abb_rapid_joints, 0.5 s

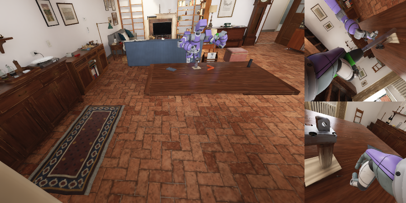R joints 112 33 -87 80 43 -80 101, 683 -186 824, 14 13 -98, 70 -71 1, 5, tips 18 32 107, 18 61 108, 6 43 74, -10 41 66. L joints 85 46 -13 109 91 -59 -101, 604 174 1147, 96 -25 -9, 25 96 8, 0, tips 14 -39 123, 17 -47 124, 7 -40 76, -10 -39 73. Torso joints 324. Base. Camera 2775 -625 1571, -80 -9 -59, -7 100 -5
T_ROB_R: MoveAbsJ [112.2,33.1,-86.7,80.3,42.8,-79.6,101.5], vmax, fine, tool0;
T_ROB_R: g_MoveTo 5.2;
T_ROB_R: Set_thumb [17.6,32.1,106.6];
T_ROB_R: Set_index [18.2,61.5,107.7];
T_ROB_R: Set_middle [5.9,43.2,74.5];
T_ROB_R: Set_ring [-9.9,40.7,65.9];
T_ROB_L: MoveAbsJ [84.8,46.2,-12.8,109.2,90.5,-58.8,-101.4], vmax, fine, tool0;
T_ROB_L: g_MoveTo 0.0;
T_ROB_L: Set_thumb [13.9,-39.1,122.9];
T_ROB_L: Set_index [17.5,-46.8,124.2];
T_ROB_L: Set_middle [6.7,-40.1,75.8];
T_ROB_L: Set_ring [-9.6,-38.8,73.2];
Set_torso [323.7];
Set_base [0.0,0.0,0.0];

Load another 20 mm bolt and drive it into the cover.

T_ROB_R: MoveAbsJ [109.9,31.2,-87.0,77.8,40.9,-77.7,102.5], vmax, fine, tool0;
T_ROB_R: g_MoveTo 5.3;
T_ROB_R: Set_thumb [17.5,32.4,106.6];
T_ROB_R: Set_index [18.2,61.3,107.6];
T_ROB_R: Set_middle [5.9,43.4,74.2];
T_ROB_R: Set_ring [-9.9,40.7,65.3];
T_ROB_L: MoveAbsJ [85.1,46.3,-13.0,109.1,90.6,-59.0,-101.1], vmax, fine, tool0;
T_ROB_L: Set_thumb [22.8,-65.1,110.9];
T_ROB_L: Set_index [22.6,-22.1,110.3];
T_ROB_L: Set_middle [6.9,-40.9,70.9];
T_ROB_L: Set_ring [-9.7,-40.5,66.0];
Set_base [-0.1,0.1,0.0];
